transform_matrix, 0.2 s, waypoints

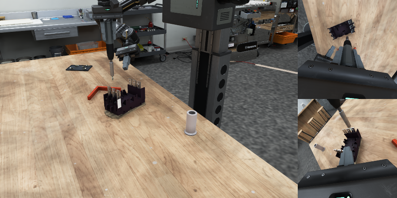R 505 -11 163, 62 63 -47, 56 -77 -29, 0. L 607 37 325, -1 0 -100, 92 -39 -1, 29. Base. Camera 1113 913 540, -56 -70 -44, -78 63 -1
right matrix: 0.545 0.564 0.620 0.505 0.084 -0.773 0.629 -0.011 0.834 -0.291 -0.468 0.163; gripper: 0.000
left matrix: 0.390 0.921 -0.007 0.607 0.921 -0.390 -0.001 0.037 -0.003 -0.007 -1.000 0.325; gripper: 0.029
base: 0.000 0.000 0.000

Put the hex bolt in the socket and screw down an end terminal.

right matrix: 0.719 0.411 0.560 0.521 0.027 -0.822 0.569 0.006 0.695 -0.394 -0.602 0.166
left matrix: 0.389 0.921 0.000 0.638 0.921 -0.389 0.002 0.052 0.002 -0.001 -1.000 0.326; gripper: 0.000
